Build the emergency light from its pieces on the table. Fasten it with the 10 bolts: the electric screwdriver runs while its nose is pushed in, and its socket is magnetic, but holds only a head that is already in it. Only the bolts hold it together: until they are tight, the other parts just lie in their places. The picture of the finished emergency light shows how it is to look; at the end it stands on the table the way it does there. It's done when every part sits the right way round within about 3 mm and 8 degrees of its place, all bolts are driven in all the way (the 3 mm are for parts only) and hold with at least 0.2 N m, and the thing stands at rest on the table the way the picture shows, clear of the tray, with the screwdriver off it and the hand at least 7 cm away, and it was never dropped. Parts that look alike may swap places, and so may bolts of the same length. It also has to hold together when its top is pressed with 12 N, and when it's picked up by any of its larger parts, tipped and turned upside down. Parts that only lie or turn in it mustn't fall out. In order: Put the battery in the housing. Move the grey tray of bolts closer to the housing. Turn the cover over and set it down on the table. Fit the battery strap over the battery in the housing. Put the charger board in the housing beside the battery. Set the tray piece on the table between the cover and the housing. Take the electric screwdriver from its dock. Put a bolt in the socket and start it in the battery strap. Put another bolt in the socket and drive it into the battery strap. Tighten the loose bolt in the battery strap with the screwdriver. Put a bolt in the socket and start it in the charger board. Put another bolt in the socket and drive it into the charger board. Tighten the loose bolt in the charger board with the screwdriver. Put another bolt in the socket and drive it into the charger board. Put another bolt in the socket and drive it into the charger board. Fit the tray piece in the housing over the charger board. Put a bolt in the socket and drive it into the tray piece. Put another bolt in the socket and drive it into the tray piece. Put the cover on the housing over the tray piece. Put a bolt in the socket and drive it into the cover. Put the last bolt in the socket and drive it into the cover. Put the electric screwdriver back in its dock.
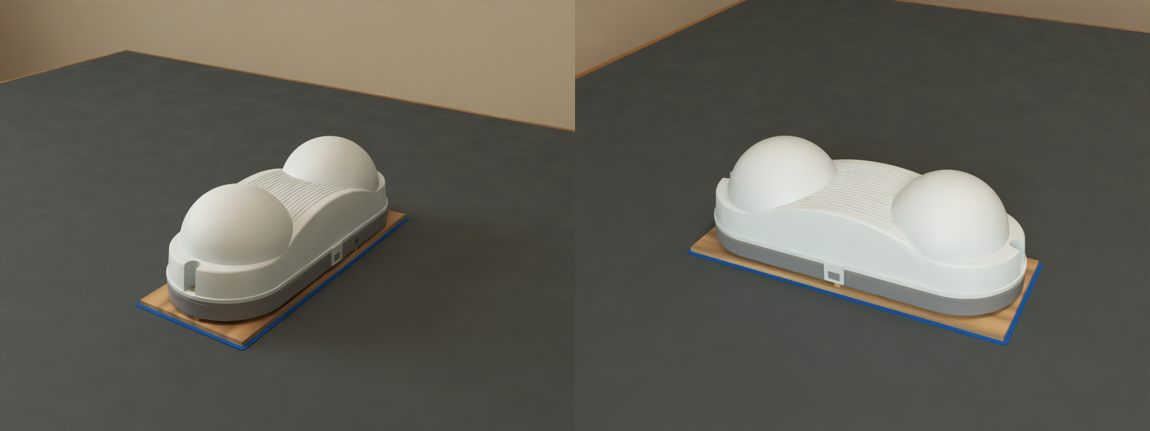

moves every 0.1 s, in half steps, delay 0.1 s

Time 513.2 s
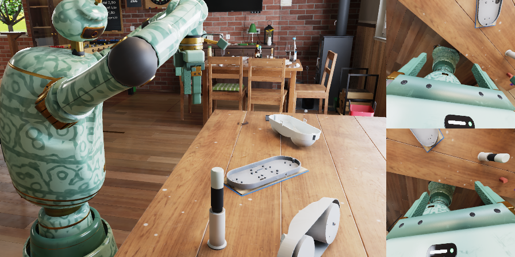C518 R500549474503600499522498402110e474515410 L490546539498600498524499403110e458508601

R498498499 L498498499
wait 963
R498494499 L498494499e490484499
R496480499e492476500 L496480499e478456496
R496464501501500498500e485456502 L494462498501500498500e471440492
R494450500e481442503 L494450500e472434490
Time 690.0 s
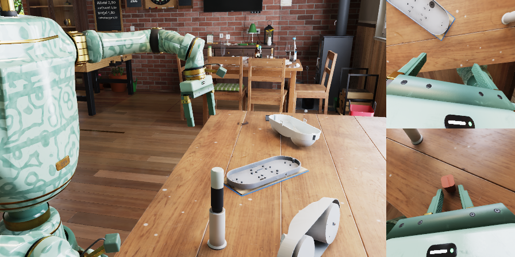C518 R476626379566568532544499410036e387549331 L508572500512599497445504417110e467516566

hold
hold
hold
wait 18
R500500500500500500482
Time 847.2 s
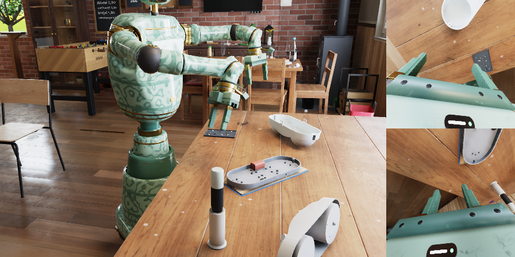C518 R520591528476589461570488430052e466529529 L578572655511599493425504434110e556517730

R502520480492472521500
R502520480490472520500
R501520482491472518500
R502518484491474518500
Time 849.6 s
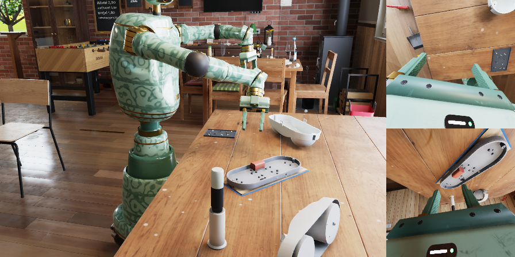C518 R558598551489578439599501485052e503535546 L573572696513599497448504415110e533517759

B500500578
B501500577
B501500575
B500500570
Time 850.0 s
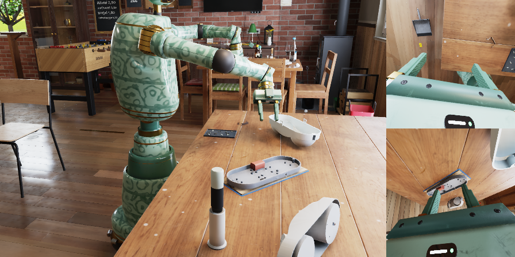C518 R579598581504578438600501508052e527535564 L561572725513599500469504405110e507517777

R499498498 B500500564
B500500554
B500500545
B501500535
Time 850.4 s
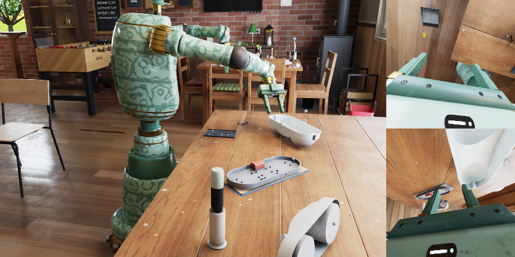C518 R591598607515578439597501525052e543535582 L547572745513599502487504401110e483517787

B501500523
B500500511
hold
hold
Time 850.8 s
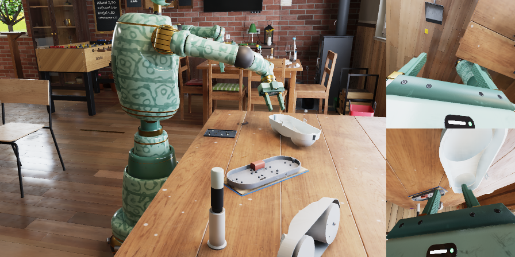C518 R593598616518578440595501531052e549535590 L542572752513599503493504400110e473517790

hold
hold
hold
hold
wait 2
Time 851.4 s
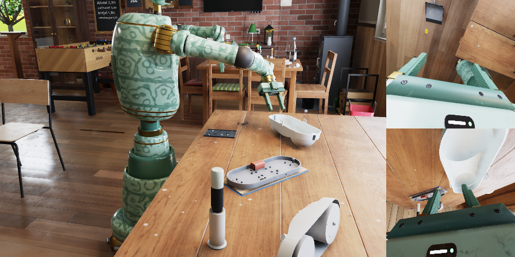C518 R593598615518578440595501531052e549535589 L542572751513599503493504400110e473517790

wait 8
R498502499
R498508501
R498516501
R496526501
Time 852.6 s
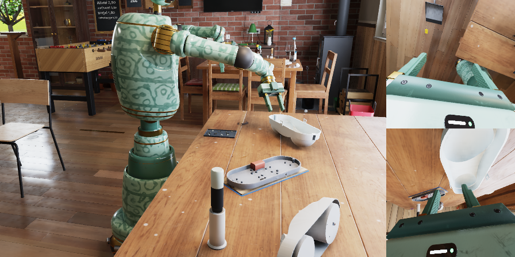C518 R593599616518578440595501531052e549536590 L542572751513599503493504400110e473517790

R495532503
R495526503500498500500
R496518501
R498506499
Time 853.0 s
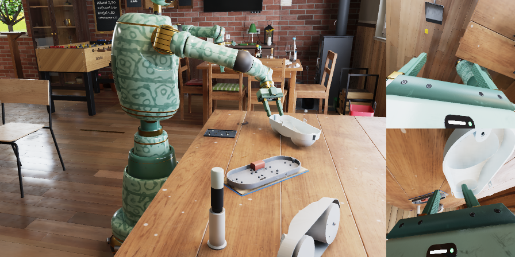C518 R592605616519578440595502532052e548539591 L542572751513599503493504400110e473517790

hold
hold
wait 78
R500500500500500500478
R501504496
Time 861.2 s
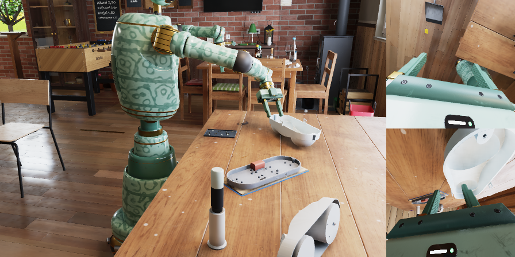C518 R592606616519578441595502532052e548540591 L542572751513599503493504400110e473517790

R501510490
R502516484502500501500
R503522480
R504524478
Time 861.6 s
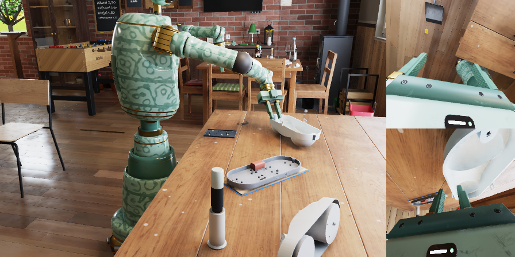C518 R593608614518579441595502532030e547541590 L542572751513599503493504400110e473517790

R505526476
R506526479
R506526479
R505522483
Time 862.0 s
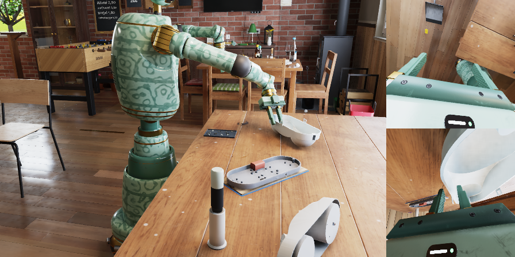C518 R594614609518579441595502532030e545545588 L542572751513599503493504400110e473517790

R504516487
R503510490
R502506494
R499502498
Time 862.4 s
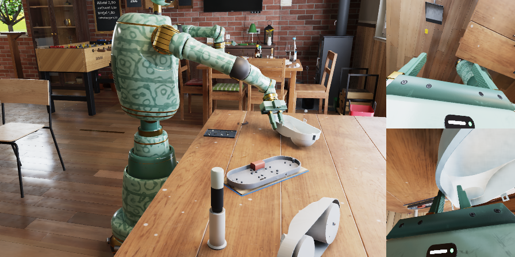C518 R595618606518579441595502532030e545546587 L542572751513599503493504400110e473517790

R498500499
hold
hold
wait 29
R500498500500500500470
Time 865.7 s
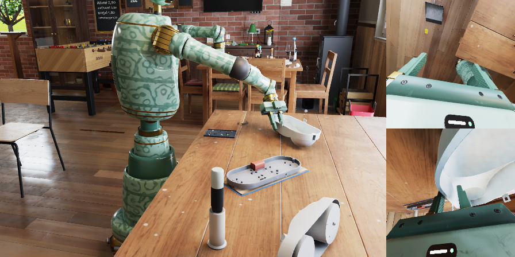C518 R595618606518579441595502532030e545546587 L542572751513599503493504400110e473517790

hold
hold
hold
hold
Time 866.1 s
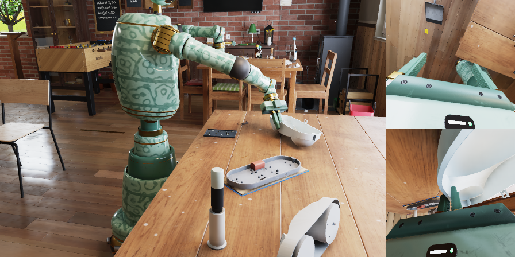C518 R596617606520579441595500532005e545546587 L542572751513599503493504400110e473517790

hold
hold
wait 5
R493502496
R493492496
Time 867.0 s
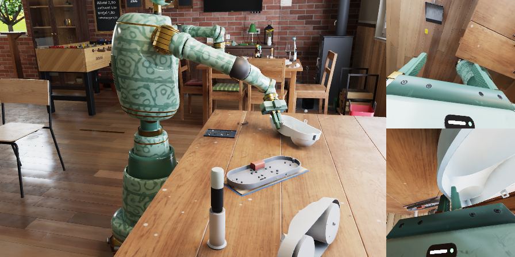C518 R596617606520579442595499532005e545546587 L542572751513599503493504400110e473517790

R493482496
R496470499
R498468499
R500478500
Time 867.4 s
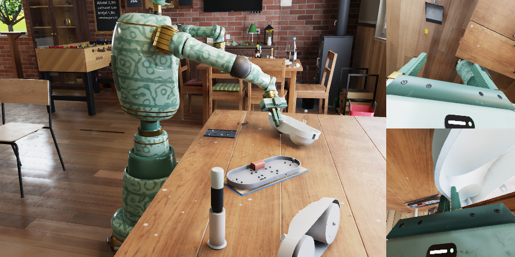C518 R595613606518579441595502532005e545544585 L542572751513599503493504400110e473517790

hold
hold
hold
hold
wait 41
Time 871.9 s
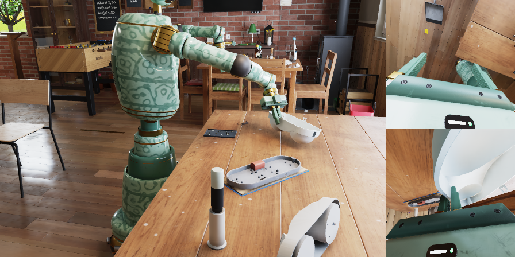C518 R595612606518579441595502532005e545543585 L542572751513599503493504400110e473517790

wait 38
R499488502 L499500498498500499500
R499474502 L500500494494498498500
R500452500 L501502488490498499500
R501436498 L502504484484498498500
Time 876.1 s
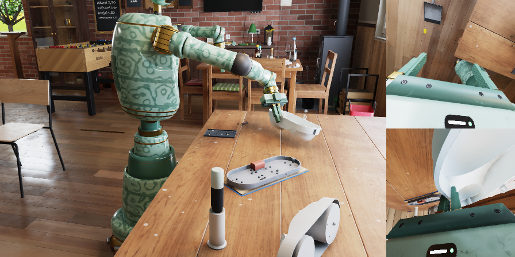C518 R595608606518579441595502532005e546542584 L542572750513599501493502400110e473517790

R499432502501498496500 L503504480482496497500
R495440509502494494500 L502504480480496498500
R489458516505490489500 L502504480480496498500
R484478520508486486500 L503504480480496497500
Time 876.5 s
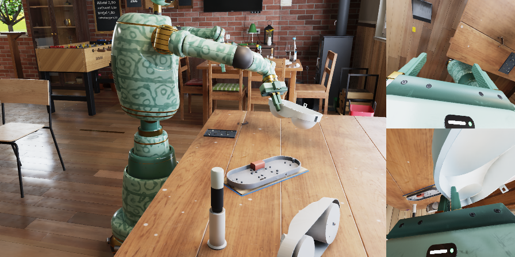C518 R595595607523579443594498535005e546535580 L543573746514598487496488401110e472519791

R481492524509480482500 L503502480480496497500
R478498525510478478500 L503500480478496498500
R478502527510478478500 L503502480480496498500
R478502527512478479500 L503504480480498497500
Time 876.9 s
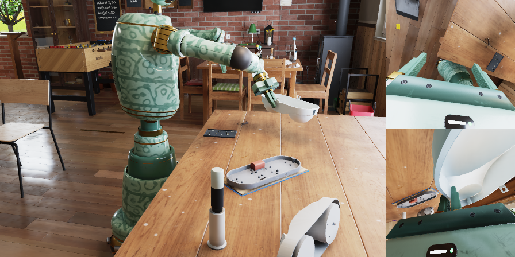C518 R590594613545578456585480549005e544535572 L544574742517594472499471404110e469523792

R478500527514478479500 L505502481480496497500
R478500527514478481500 L503502482480496498500
R481500530516478482500 L503502482480496498500
R483502533516478482500 L503502482480496497500
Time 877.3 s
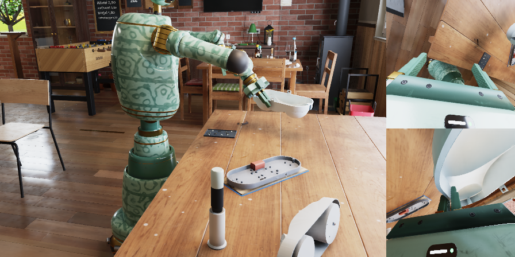C518 R586594620562574473571462559005e540537567 L545575738519589458501457410110e468526792

R485502533517478482500 L503502480480496497500
R485502533519478483500 L503502480478496496500
R485500533519478485500 L503502480480496498500
R483500533517478484500 L503502480480496498500
